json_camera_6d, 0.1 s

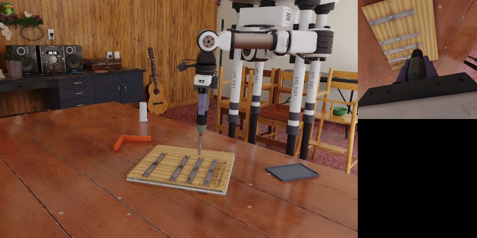R 80 -33 987, -4 94 34, 27 -32 91, 34. Base. Camera 439, 2 -96 -27
{"arm": {"position": [0.080, -0.033, 0.987], "rotation": [-0.962, -0.125, 0.242, 0.269, -0.318, 0.909], "gripper": 0.034}, "base": [0.000, 0.000, 0.000]}

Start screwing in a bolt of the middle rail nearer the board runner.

{"arm": {"position": [0.088, -0.024, 0.967], "rotation": [-0.960, -0.177, 0.219, 0.274, -0.409, 0.870], "gripper": 0.000}, "base": [0.000, 0.000, 0.000]}
